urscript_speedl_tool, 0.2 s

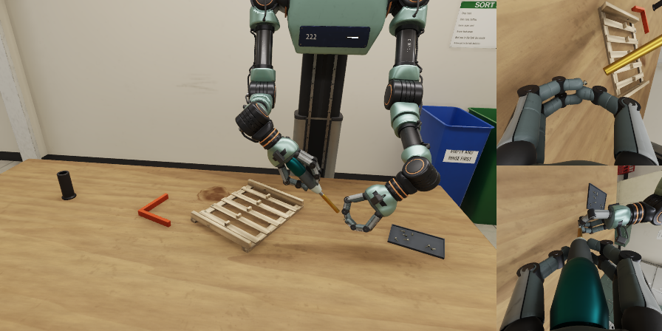R 174 415 772, 69 70 -19, 67 -71 -22, 21, tips 0 -20 145, 12 19 146, -12 17 146. L 286 531 748, -70 71 8, -45 -53 72, 0, tips 0 4 129, 12 -4 130, -12 -2 130. Base. Camera 605, 0 43 90, 100 -1 0

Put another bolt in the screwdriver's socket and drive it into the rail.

speedl(in_tool([0.003, -0.005, 0.046, -0.03, -0.06, 0.20]), a=5) # right
rq_move(242) # right
set_thumb([0.000, 0.000, 0.000]) # right
set_index([0.000, 0.000, 0.000]) # right
set_middle([0.000, 0.000, 0.000]) # right
speedl(in_tool([0.007, 0.011, -0.003, 0.00, 0.00, 0.00]), a=5) # left
rq_move(255) # left
set_thumb([0.000, 0.000, 0.000]) # left
set_index([0.000, 0.000, 0.000]) # left
set_middle([0.000, 0.000, 0.000]) # left
set_base([0.000, 0.000, 0.00])
